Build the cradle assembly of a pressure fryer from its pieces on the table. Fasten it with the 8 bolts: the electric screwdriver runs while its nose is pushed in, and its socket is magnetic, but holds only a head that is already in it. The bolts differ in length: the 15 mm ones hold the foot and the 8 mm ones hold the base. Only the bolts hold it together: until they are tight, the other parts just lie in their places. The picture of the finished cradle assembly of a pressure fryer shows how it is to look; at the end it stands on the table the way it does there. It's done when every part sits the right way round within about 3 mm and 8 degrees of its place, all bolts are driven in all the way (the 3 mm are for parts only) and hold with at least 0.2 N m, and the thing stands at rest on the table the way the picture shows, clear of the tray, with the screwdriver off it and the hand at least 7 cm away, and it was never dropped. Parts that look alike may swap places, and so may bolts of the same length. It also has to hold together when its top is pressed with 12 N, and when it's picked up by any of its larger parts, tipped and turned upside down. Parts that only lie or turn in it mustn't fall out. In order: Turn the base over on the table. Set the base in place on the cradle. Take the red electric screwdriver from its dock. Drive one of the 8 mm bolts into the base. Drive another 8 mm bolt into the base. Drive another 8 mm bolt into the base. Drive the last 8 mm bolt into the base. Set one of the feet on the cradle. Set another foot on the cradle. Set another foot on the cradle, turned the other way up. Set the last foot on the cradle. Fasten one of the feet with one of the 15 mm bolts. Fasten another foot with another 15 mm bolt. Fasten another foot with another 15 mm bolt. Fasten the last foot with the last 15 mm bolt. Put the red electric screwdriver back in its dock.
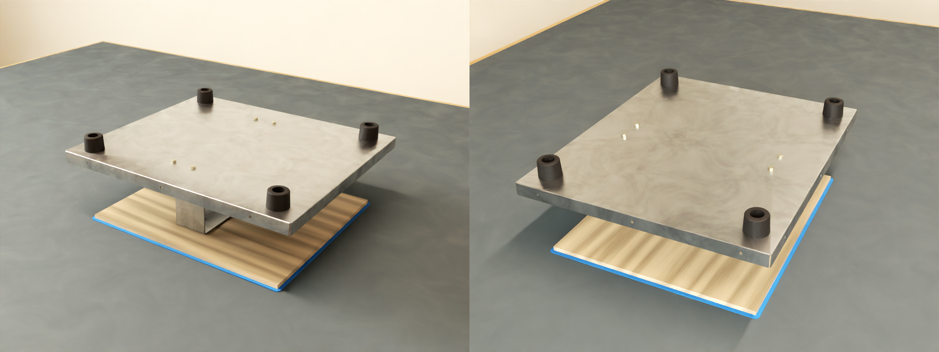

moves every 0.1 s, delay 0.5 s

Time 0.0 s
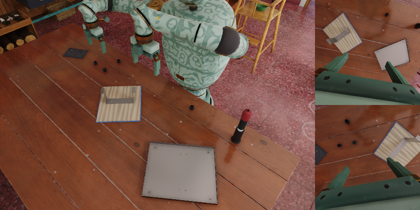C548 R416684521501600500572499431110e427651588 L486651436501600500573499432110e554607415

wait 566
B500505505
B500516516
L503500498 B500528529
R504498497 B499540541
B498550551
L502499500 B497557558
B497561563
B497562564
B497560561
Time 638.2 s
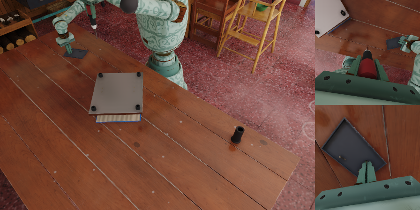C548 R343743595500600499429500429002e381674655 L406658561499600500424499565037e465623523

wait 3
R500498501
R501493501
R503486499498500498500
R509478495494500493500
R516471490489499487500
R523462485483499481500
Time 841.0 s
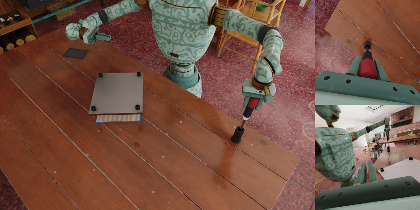C548 R432675533597504475475501403008e409683611 L594684408499600500403499524037e621639476

L500519501
L500513501
L500508501
L500506501
L499506501500500500533
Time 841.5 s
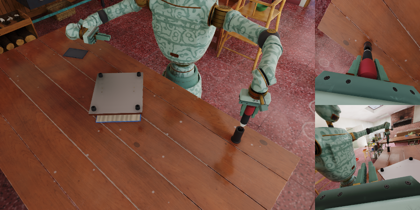C548 R432675532597504475475501403008e409683611 L594698409499600500403499524037e623645476

L500504501
hold
hold
L500500501
hold
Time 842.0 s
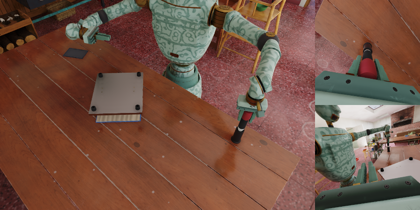C548 R432675533597504475475501403008e409683611 L594706409499600500403499524037e623649476

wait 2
L500498500
L500492501
L501484502
L502472501
L501462499
L500456499
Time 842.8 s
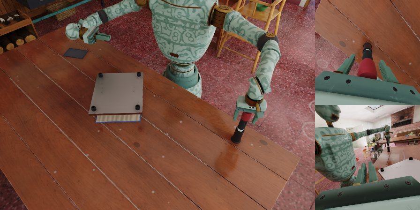C548 R432675533597504475475501403008e409683611 L594707409499600500403499524070e623649476

L500457500
L500466500
L499478500
L499490500
hold
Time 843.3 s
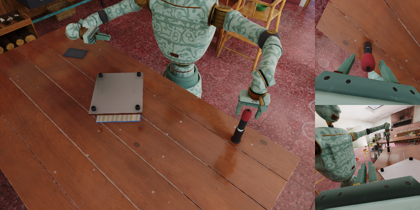C548 R432675533597504475475501403008e409683611 L594696409499600500403499524070e623645476

hold
hold
hold
hold
hold
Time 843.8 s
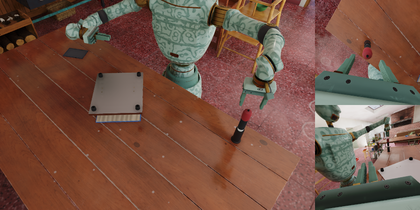C548 R432675533597504475475501403008e409683611 L594681409499600500403499524070e620638476

hold
hold
hold
hold
hold
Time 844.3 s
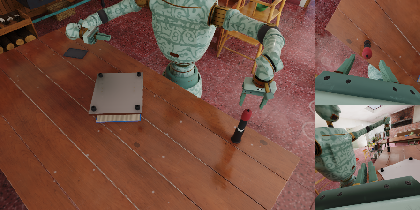C548 R432675533597504475475501403008e409683611 L594681409499600500403499524070e620638476

hold
hold
hold
hold
hold
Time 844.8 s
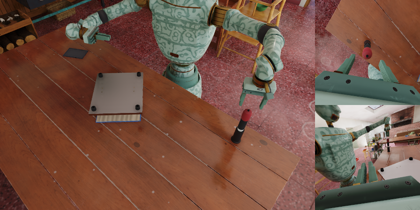C548 R432675533597504475475501403008e409683611 L594681409499600500403499524070e620638476

done
